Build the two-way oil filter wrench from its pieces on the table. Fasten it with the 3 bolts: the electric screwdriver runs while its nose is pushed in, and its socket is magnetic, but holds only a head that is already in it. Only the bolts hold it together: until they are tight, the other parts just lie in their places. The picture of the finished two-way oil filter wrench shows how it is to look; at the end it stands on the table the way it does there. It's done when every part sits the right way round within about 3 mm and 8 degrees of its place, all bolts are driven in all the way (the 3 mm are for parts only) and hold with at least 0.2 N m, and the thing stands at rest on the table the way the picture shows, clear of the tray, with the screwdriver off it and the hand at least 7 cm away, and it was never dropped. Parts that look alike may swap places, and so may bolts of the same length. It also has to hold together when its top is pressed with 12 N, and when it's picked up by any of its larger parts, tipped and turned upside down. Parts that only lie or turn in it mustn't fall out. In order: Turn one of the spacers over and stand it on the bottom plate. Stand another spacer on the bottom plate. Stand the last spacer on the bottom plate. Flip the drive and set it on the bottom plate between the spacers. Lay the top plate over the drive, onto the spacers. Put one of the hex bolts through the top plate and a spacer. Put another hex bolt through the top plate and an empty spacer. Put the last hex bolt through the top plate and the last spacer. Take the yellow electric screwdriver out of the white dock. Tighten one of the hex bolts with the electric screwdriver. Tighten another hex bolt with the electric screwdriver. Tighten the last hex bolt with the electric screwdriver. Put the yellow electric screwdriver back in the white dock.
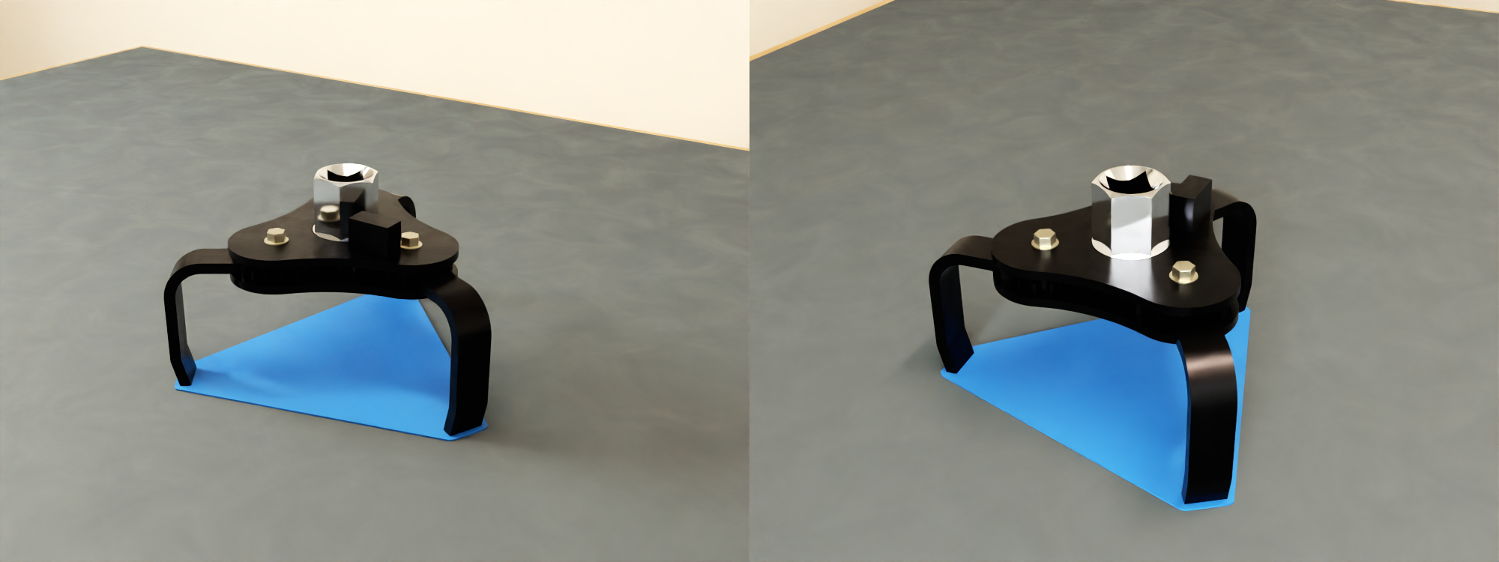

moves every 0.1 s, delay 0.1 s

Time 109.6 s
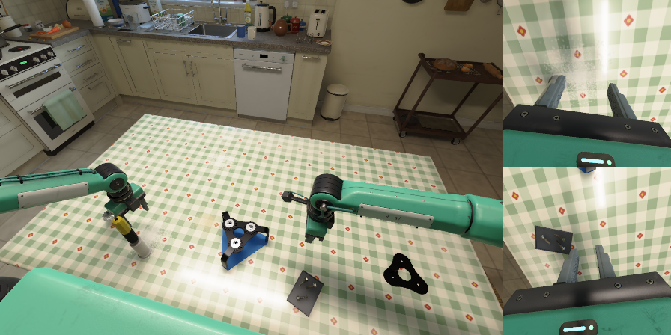C546 R548660332499600500525501597028e630585292 L394677360500600499547501588068e353573291 E514546

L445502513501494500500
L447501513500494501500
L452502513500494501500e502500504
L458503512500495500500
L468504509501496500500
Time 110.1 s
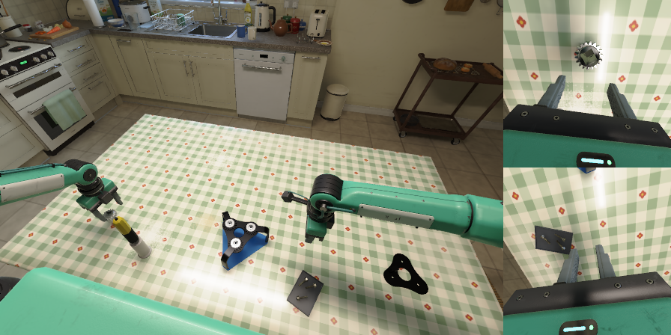C546 R548660332499600500525501597028e631585292 L367679367501600499537501593068e353572291 E514546

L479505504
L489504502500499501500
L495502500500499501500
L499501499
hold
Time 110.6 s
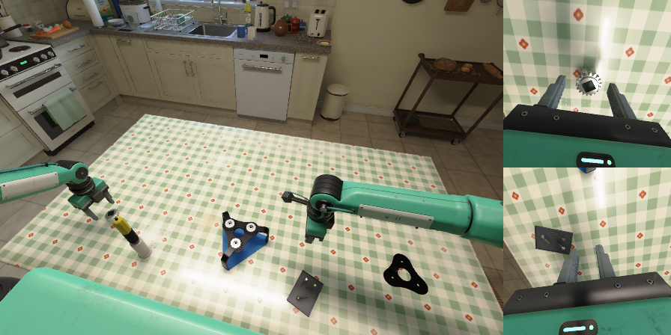C546 R548661332499600499525501597028e631585292 L361682368500600499534501594068e354574292 E514546

L501499499
hold
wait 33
L503499499500499500500
L506500500500496500500
L513501502500490500500
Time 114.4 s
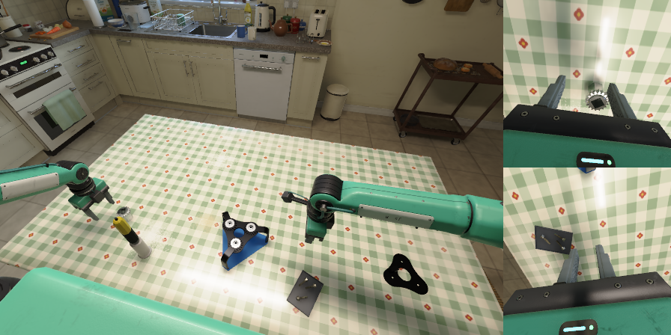C546 R548660332499600500525501597028e631585292 L362682369500600499532501595068e354574292 E514546

L521503503500484500500
L526506504501480500500
L525508504501479500500
L522511503500482500500
L516514502500488500500
